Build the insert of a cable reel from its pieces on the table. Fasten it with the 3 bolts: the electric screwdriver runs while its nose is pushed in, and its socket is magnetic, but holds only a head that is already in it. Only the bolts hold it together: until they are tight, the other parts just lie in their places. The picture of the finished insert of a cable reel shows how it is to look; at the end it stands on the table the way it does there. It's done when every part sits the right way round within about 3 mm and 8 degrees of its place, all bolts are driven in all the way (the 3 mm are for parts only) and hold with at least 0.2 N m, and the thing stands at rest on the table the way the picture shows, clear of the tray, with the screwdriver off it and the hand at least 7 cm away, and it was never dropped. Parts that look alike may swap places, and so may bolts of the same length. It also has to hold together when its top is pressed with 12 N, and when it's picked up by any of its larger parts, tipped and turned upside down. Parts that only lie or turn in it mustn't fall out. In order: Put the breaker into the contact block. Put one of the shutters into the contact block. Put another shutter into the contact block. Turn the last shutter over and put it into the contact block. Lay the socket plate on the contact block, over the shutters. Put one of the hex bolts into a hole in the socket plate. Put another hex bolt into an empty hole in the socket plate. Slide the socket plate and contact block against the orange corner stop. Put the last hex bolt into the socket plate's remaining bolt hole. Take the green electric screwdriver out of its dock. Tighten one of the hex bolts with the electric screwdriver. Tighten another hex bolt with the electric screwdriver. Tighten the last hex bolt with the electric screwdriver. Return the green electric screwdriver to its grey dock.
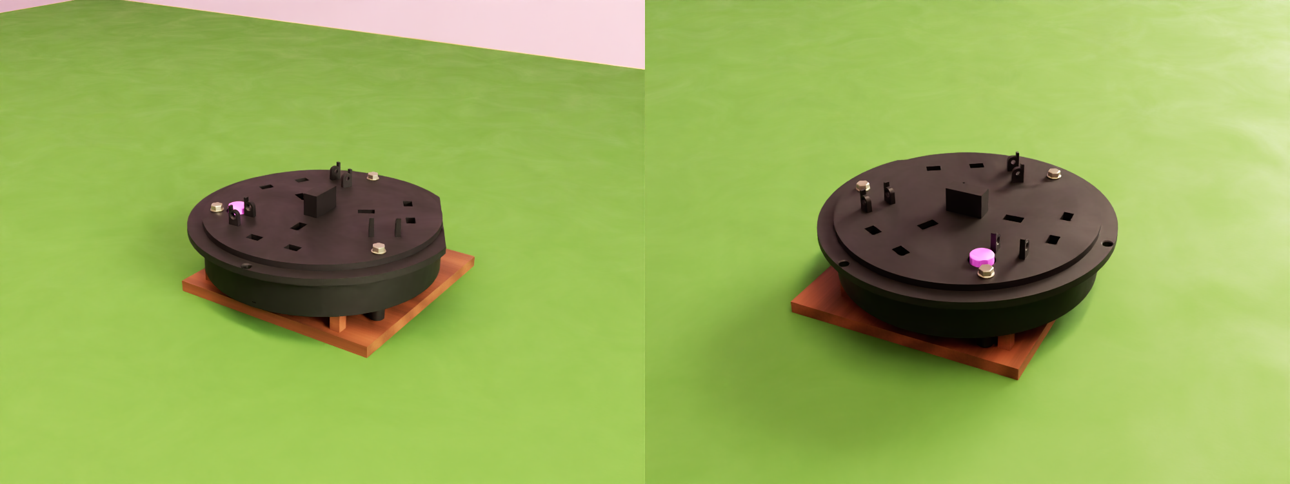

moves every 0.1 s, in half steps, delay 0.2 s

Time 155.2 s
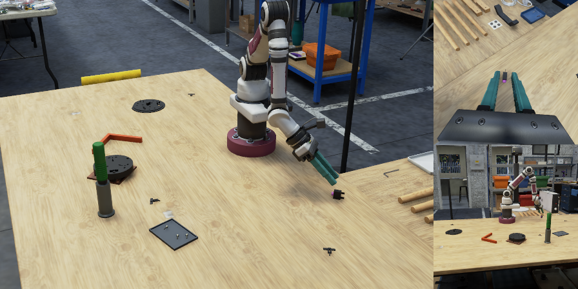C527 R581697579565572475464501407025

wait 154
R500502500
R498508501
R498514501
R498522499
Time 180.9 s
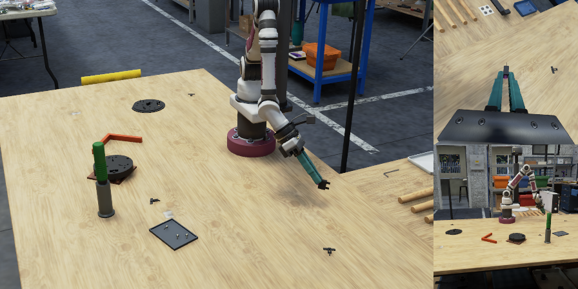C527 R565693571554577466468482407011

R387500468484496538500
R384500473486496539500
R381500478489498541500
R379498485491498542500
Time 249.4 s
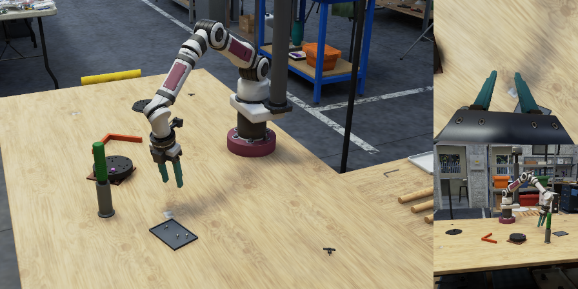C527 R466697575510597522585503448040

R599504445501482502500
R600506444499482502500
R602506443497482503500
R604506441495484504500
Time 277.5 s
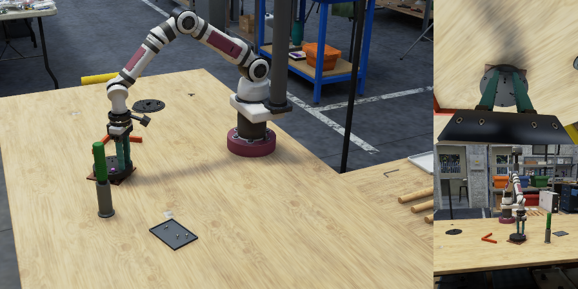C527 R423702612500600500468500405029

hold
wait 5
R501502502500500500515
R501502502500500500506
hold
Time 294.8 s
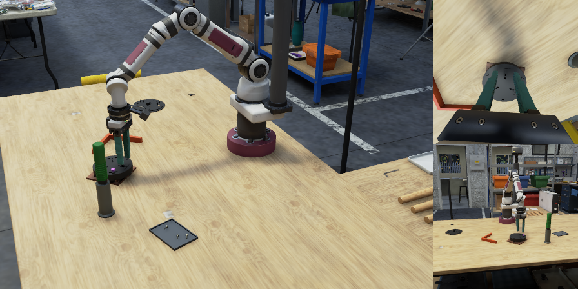C527 R423697612499600500468500405035

R499496577499516498500
R500496596500520500500
R503500605499524498500
R502502610499524498500
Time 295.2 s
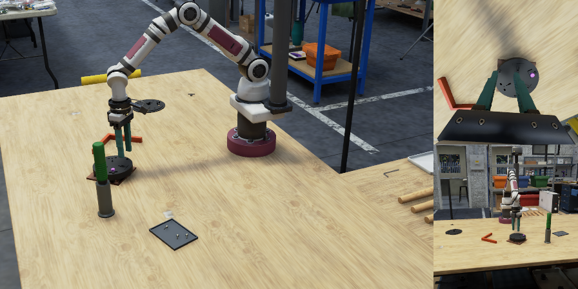C527 R423695623500600499461499408040

R502504610499524498500
R502506610499524498500
R505508611501524498500
R507506612501524498500
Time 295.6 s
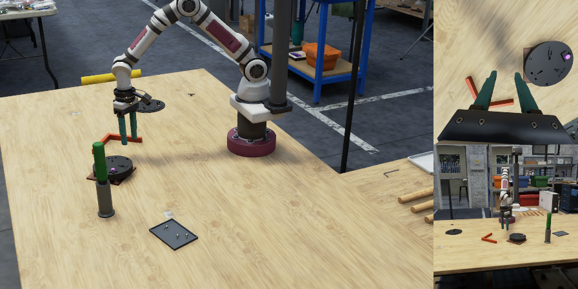C527 R423695645501600497446498416040

R513504611501524498500
R515504610502524499500
R518504612502522499500
R519502611499522498500
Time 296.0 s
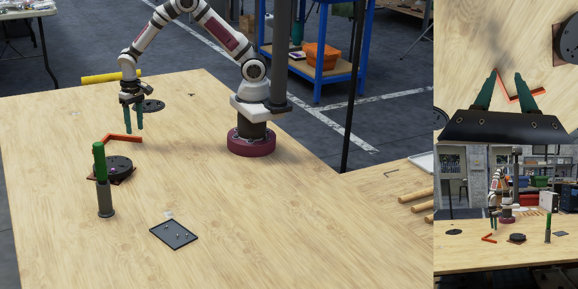C527 R425697668501600495432498427040

R522502612499522498500
R522502614501522498500
R524504612501522498500
R525504609501524498500
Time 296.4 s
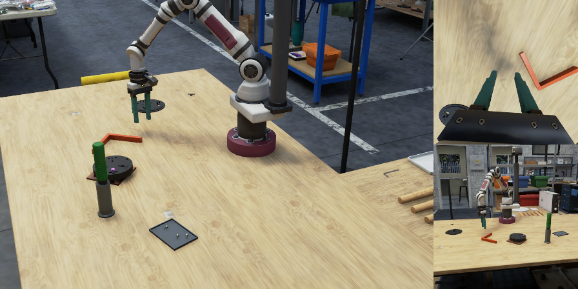C527 R429697691501600494421497438040

R529504608501522498500
R530504606501522498500
R534506605502522499500
R538506603502522499500
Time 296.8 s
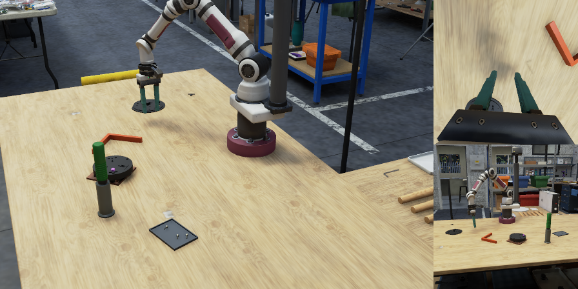C527 R434698713502600492412498452040

R541506605499522498500
R543506606499524498500
R544506604501524498500
R546506601501522498500
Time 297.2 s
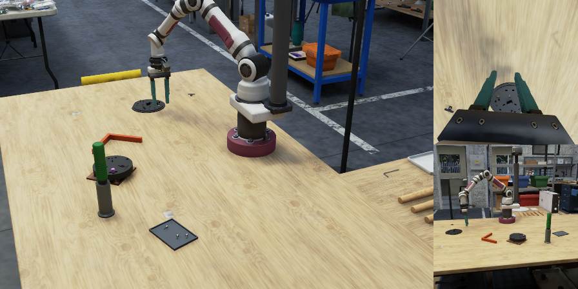C527 R442699735501600491406498466040

R548504601501522498500
R550502602501522498500
R552504600499522498500
R552506595499522498500
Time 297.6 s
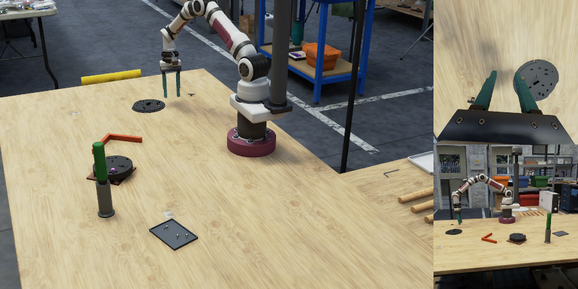C527 R451700755501599490402499482040

R551508589502522499500
R546510580502520499500
R537514564501516498500
R526516549501510498500
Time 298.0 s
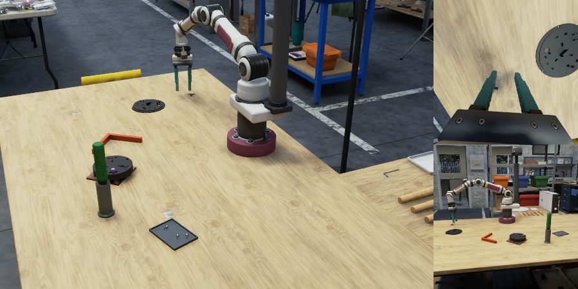C527 R462701775500599489400500498040

R517516530502506499500
R509516516
hold
R501504502
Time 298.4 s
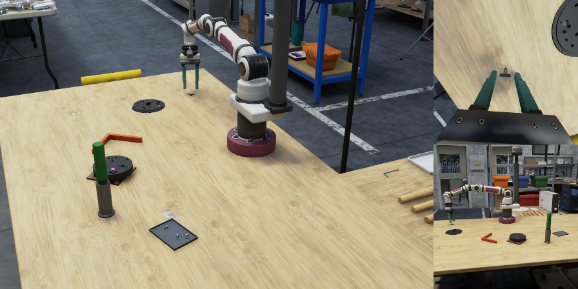C527 R468704785500599488400501507040

hold
hold
hold
hold
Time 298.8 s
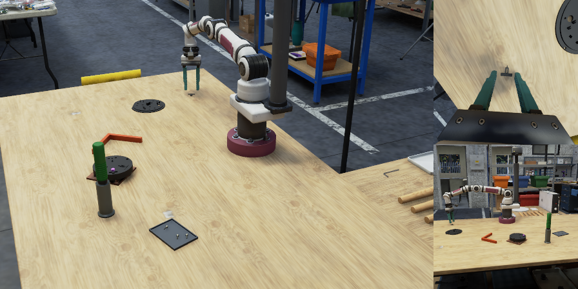C527 R469705786500599489400500507040

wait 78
R500504500
R499510502
R497518503500498500500
R496522501
R498522501
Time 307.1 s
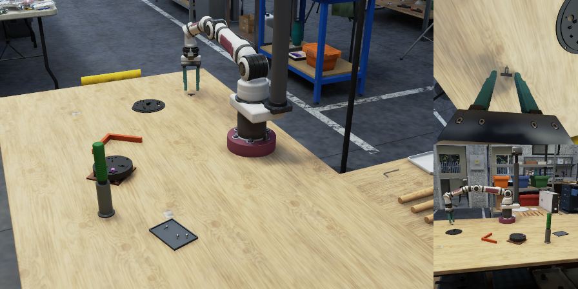C527 R468706786500599489400500507040

R499520502
R501514504
R501506502
hold
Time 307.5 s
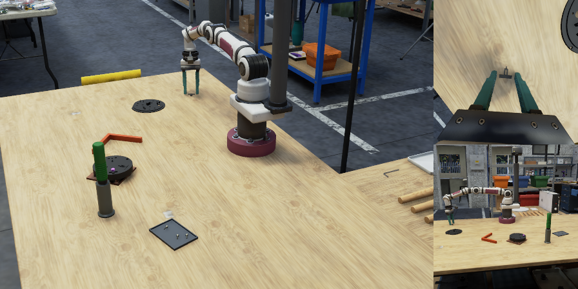C527 R468710786500599489400501506040

hold
hold
R500502500500500500460
hold
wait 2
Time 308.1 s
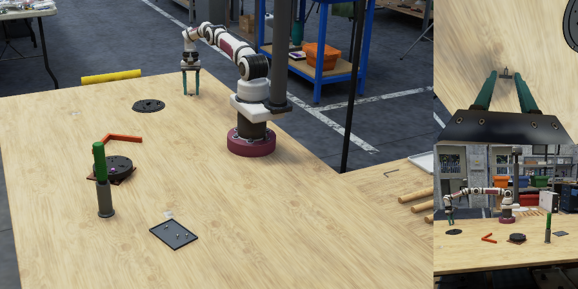C527 R468711786500599489400500506040

hold
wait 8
R502498499
R502490499
R502478499
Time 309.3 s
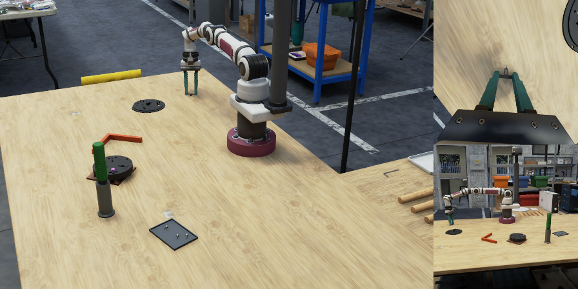C527 R468711786499599489400500506029

R501464496
R504456491498504499500
R508460479495510497500
R513470465495516497500
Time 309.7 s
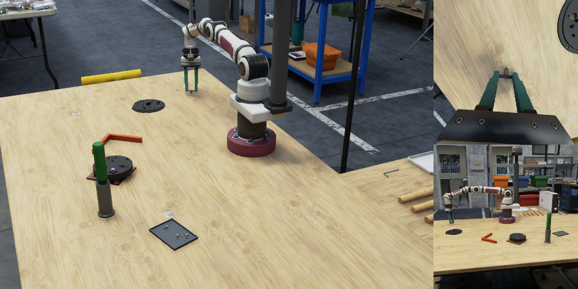C527 R468705786500599489400500506029

R518482453495520497500
R523490443497526497500
R528496438498532499500
R529498433500534500500
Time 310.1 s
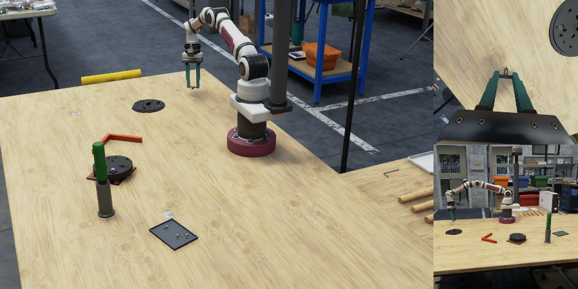C527 R471700779499599487402502518029

R529502433500536500500
R525506436500536500500
R521516448502530499500
R514528463502522499500
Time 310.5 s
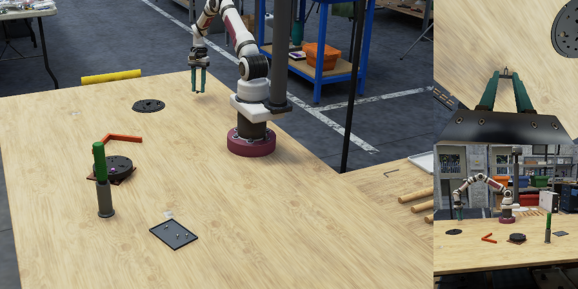C527 R477700765496599489409501542029

R507538475500514500500
R502538487
R501532496
R500524500
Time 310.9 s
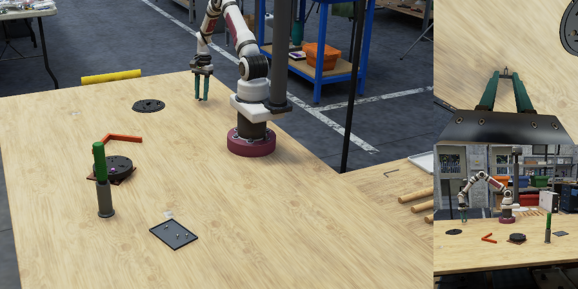C527 R480706758494599490416500554029

R500514500
R500506500
R500502500
hold
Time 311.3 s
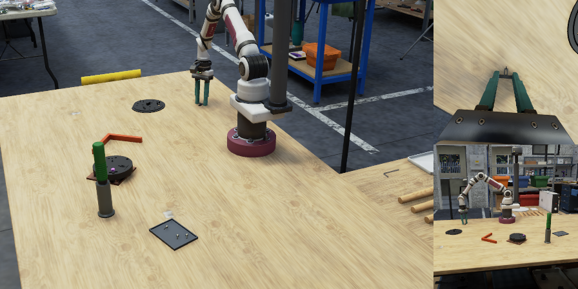C527 R480711758494599490416500554029

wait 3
R500500500500500500514
R500500500500500500511
hold
hold
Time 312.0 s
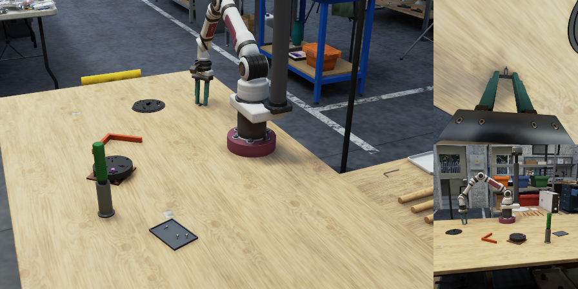C527 R480711758494599490416500554036

hold
R500496500
R500488500
R502482499
R502482499
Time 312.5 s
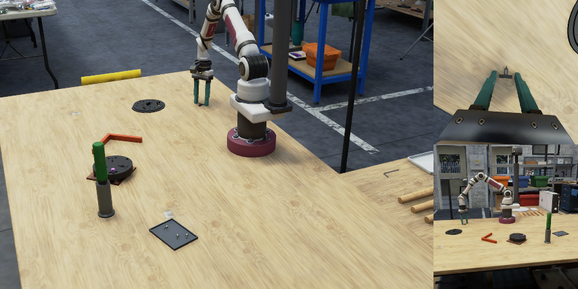C527 R480710758494599491416500554040

R501488502
R500494500
hold
hold
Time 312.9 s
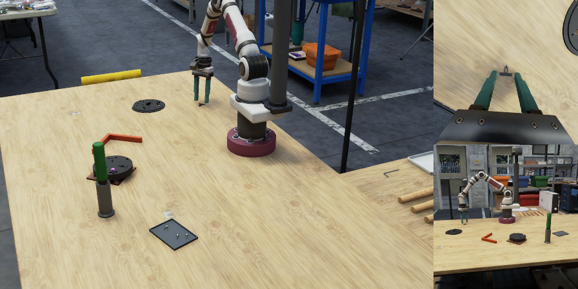C527 R480707758494599491416500554040

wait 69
R500500500499500502500
R500500500493500506500
R500498500486500508500
R500496500479500512500
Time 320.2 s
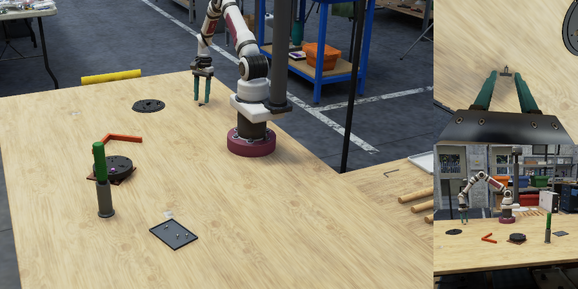C527 R480707758493599490416500554040

R500496500472500518500
R498496501467500522500
R498494501465500523500
R500492500465498523500
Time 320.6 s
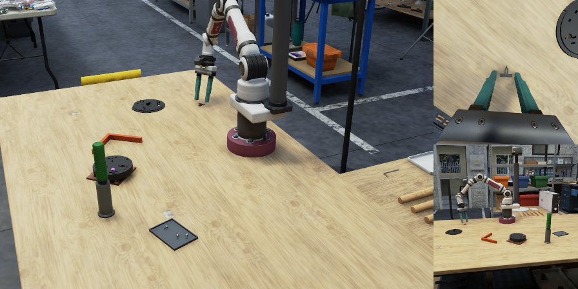C527 R480706758483595473416500554040

R501492502465498523500
R499492502467500522500
R501494502469500521500
R500494500472500518500
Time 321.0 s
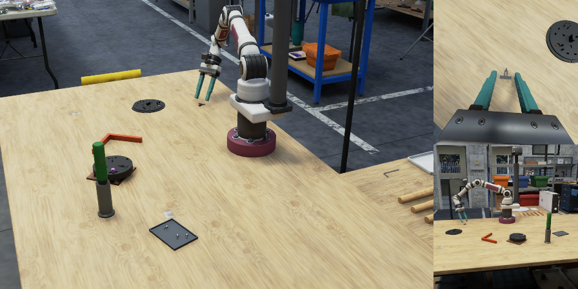C527 R480705758470581450415501553040

R500496500479500514500
R500498500486500508500
R500498500493500504500
hold
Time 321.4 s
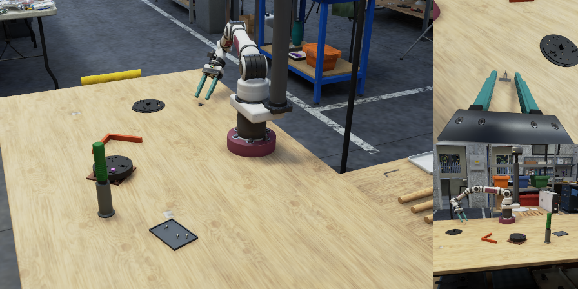C527 R480704758461567437415501553040

hold
hold
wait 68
R500504500
R500508500
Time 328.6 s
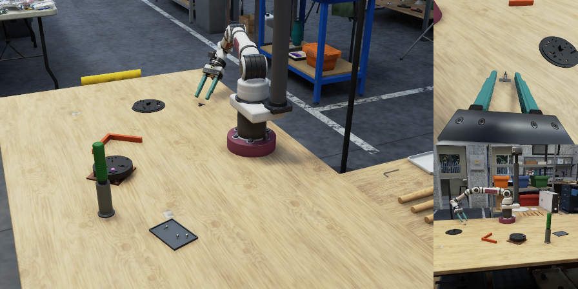C527 R480703758460566436415501553040

R500514500
R498520501
R499524502
R500522500
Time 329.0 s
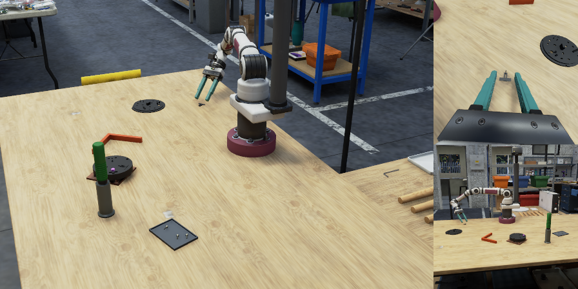C527 R480706758460565436415501553040

R500516500
hold
R501504502
R501502502500500500497
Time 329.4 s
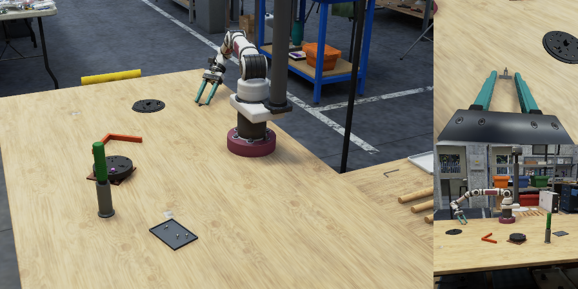C527 R480710758460565436415501553040

hold
hold
R502502499500500500497
hold
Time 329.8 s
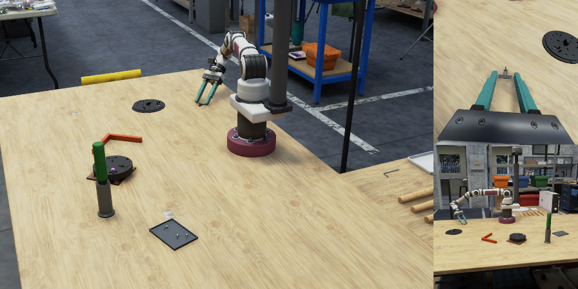C527 R480710758460565435415501553037

R502502499500500500497
hold
R500502500499500498497
hold
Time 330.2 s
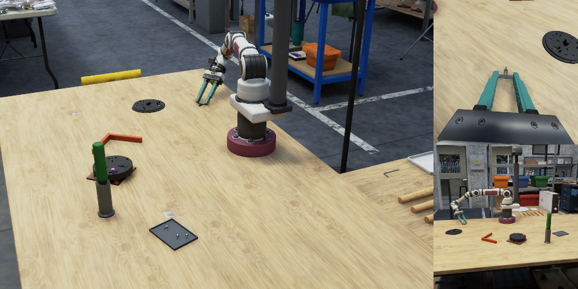C527 R480710758460565435415501553032

R500502500500500500497
hold
R500502500500500500497
hold
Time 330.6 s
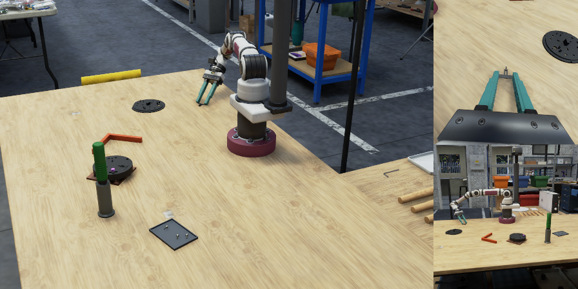C527 R480710758460565435415501553030

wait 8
R500500500
R500492500502500499500
R499482498
R496472495505500496500
R495470491510500493500
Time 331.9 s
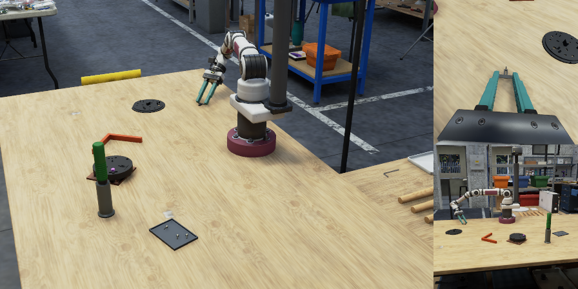C527 R480709758460565436415501553030

R492474486518498489500
R486482481523498487500
R483486478529498483500
R485486477530498483500
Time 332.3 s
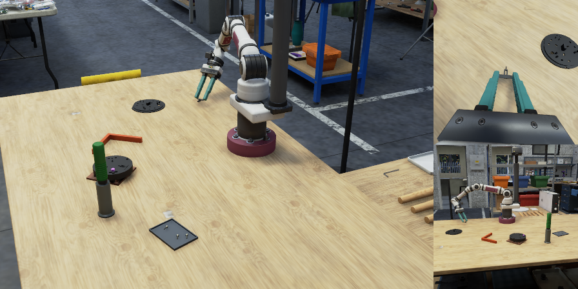C527 R478703756464573442415500553030

R485488475532498480500
R482492474534498480500
R482494474534498480500
R483494476534498480500
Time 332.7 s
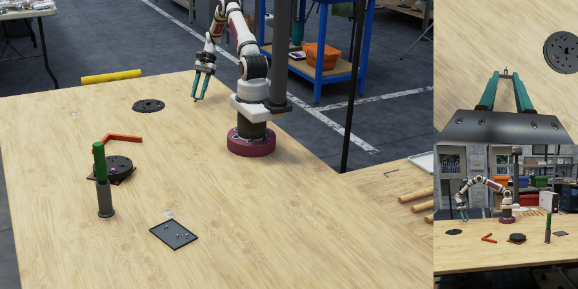C527 R475701751475588460415499552030

R483494476534498480500
R481494476534498482500
R483498476532498480500
R485500475532498480500
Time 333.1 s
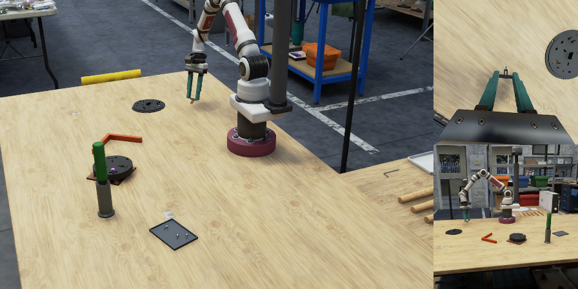C527 R471700746487597481414498551030

R485498475534498480500
R483496476534498482500
R483498476532500482500
R483500476530500481500
